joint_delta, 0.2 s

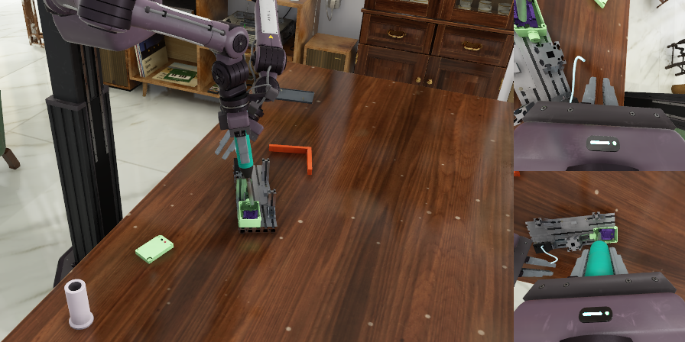R joints 103 39 -121 106 -61 -6 -51, 501 -178 194, 20 -1 -98, 42 -90 9, 36. L joints 78 19 -113 83 -38 27 -103, 397 -73 114, -35 -57 -74, -90 0 43, 12. Torso joints 801. Base. Camera 899 -1228 873, -28 79 -54, 93 35 4

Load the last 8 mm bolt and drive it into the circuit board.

R497475507442479565475490 L500500500501500500500500 B500500500
